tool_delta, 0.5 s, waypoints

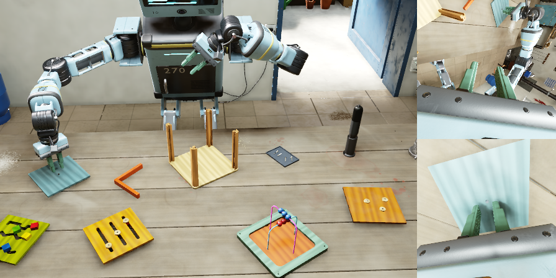R -593 996 1265, 0 100 0, -74 -1 -68, 24. L -83 664 1413, -73 68 4, -68 -73 4, 34. Base. Camera 1049, -1 57 82, 100 2 0

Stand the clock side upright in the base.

R501502525500500500500 L500500500
